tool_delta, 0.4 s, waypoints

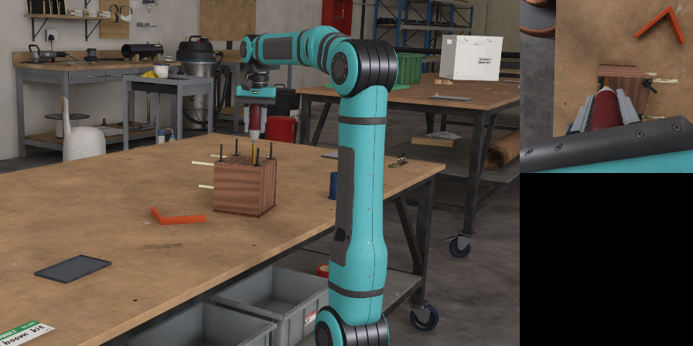R -5 290 1954, 0 100 1, -100 0 9, 35. Base. Camera 555, 1 21 98, 100 -3 0

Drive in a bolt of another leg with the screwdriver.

R500500499500500500465 B500500500
